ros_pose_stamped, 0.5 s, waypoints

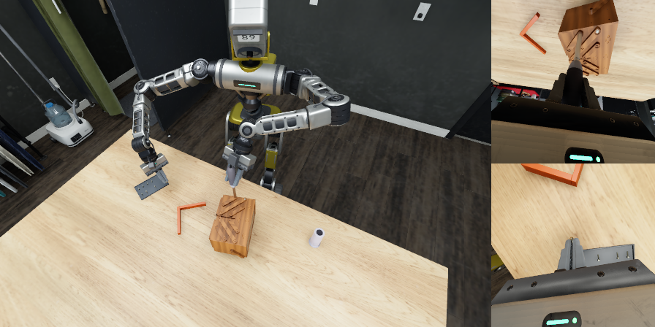R 448 -330 74, 19 34 -92, 84 -55 -3, 2. L 502 39 272, 50 -20 -84, 37 93 1, 29. Base. Camera 969 240 1000, -60 -18 -78, -25 97 -3
right_pose: {position: {x: 0.4479, y: -0.3297, z: 0.0742}, orientation: {x: -0.864, y: -0.464, z: -0.166, w: 0.105}}
right_gripper: {position: 0.0018}
left_pose: {position: {x: 0.5019, y: 0.0388, z: 0.2717}, orientation: {x: 0.184, y: 0.942, z: -0.050, w: 0.275}}
left_gripper: {position: 0.0290}
base: {forward: 0.0000, left: 0.0000, turn_left: 0.000}

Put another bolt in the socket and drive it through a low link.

right_pose: {position: {x: 0.4894, y: -0.2162, z: 0.0974}, orientation: {x: -0.786, y: -0.438, z: -0.375, w: 0.225}}
right_gripper: {position: 0.0000}
left_pose: {position: {x: 0.5021, y: 0.0389, z: 0.2644}, orientation: {x: 0.184, y: 0.943, z: -0.052, w: 0.273}}
left_gripper: {position: 0.0195}
